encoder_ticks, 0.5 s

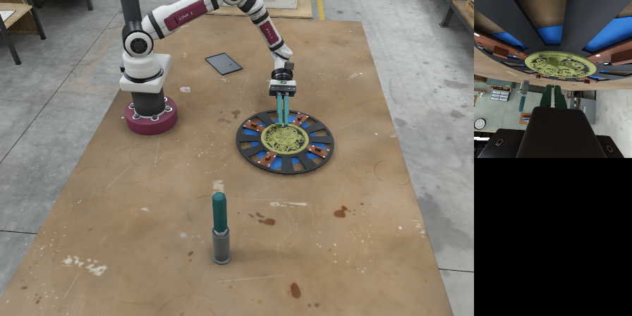R joints -21 62 87 -87 87 -60, 437 -48 821, 7 -87 -48, 99 12 -6, 6. Camera 385 -996 1563, -7 72 -69, 100 10 0
1805,2756,3034,1064,3041,1361,6

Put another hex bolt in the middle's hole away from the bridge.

1846,2845,2969,962,3075,1412,0
